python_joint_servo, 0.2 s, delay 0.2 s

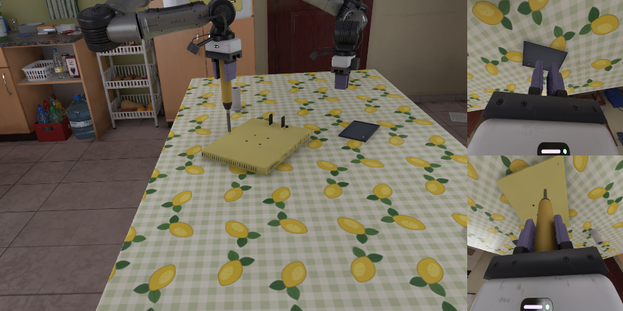R joints 71 41 -79 116 76 -95 -38, 452 -153 267, 0 0 -100, -93 -38 0, 31. L joints 49 49 -63 105 65 -89 -100, 481 267 163, 0 -2 -100, -51 86 -2, 11. Torso joints 415. Base. Camera 1439 -606 571, -80 38 -47, 45 89 -6
right.servo_j([1.242, 0.711, -1.381, 2.028, 1.332, -1.657, -0.672])
right.gripper.move(0.031)
left.servo_j([0.847, 0.863, -1.104, 1.835, 1.126, -1.556, -1.743])
left.gripper.move(0.011)
torso.move(0.415)
base.move(0.000, 0.000, 0.000)

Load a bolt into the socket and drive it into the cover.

right.servo_j([1.173, 0.884, -1.405, 2.111, 1.280, -1.580, -0.748])
right.gripper.move(0.000)
left.servo_j([0.852, 0.862, -1.116, 1.835, 1.110, -1.569, -1.754])
torso.move(0.418)
